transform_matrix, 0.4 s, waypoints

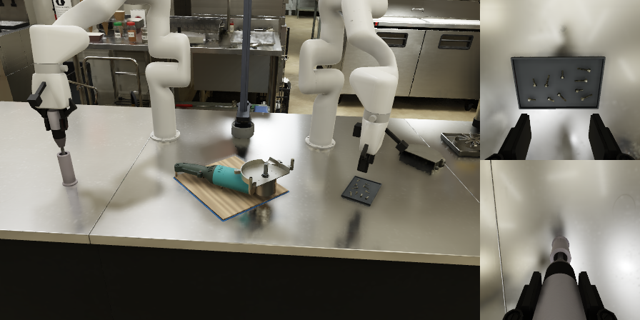R 456 -561 219, 19 1 -98, 0 -100 -1, 37. L 416 415 113, -1 0 -100, 87 -50 -1, 60. Camera 1468 48 674, -88 -3 -48, -5 100 3
right matrix: 0.983 -0.003 0.186 0.456 -0.005 -1.000 0.006 -0.561 0.186 -0.007 -0.983 0.219; gripper: 0.037
left matrix: 0.497 0.868 -0.005 0.416 0.868 -0.497 0.001 0.415 -0.001 -0.005 -1.000 0.113; gripper: 0.060

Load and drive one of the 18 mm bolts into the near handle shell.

right matrix: 0.983 -0.003 0.186 0.457 -0.004 -1.000 0.007 -0.561 0.186 -0.007 -0.982 0.286; gripper: 0.000
